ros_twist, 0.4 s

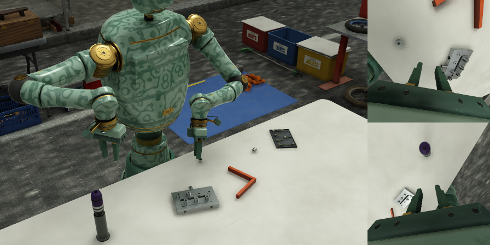R 329 -410 292, 0 0 -100, -90 -44 0, 32. L 344 -14 97, 21 -26 -94, 79 -52 32, 32. Base. Camera 1321 -991 1132, -62 57 -54, 68 73 -1

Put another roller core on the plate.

right_twist: {linear: {x: 0.000, y: 0.000, z: 0.000}, angular: {x: 0.00, y: 0.00, z: 0.00}}
right_gripper: {position: 0.032}
left_twist: {linear: {x: -0.065, y: 0.100, z: -0.029}, angular: {x: -0.14, y: 0.56, z: 1.42}}
left_gripper: {position: 0.032}
cmd_vel: {linear: {x: 0.000, y: 0.000}, angular: {z: 0.000}}
